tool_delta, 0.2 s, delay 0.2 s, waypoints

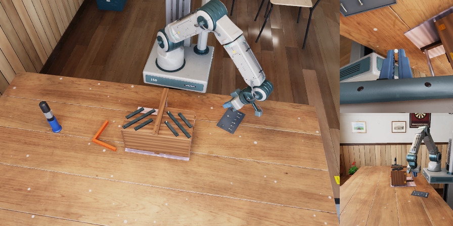R 270 1011 814, -46 83 32, -65 -6 -76, 6. Base. Camera 1937, 0 80 60, 100 0 0

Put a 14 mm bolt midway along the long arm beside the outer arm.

R458587475500526506494 B500500500
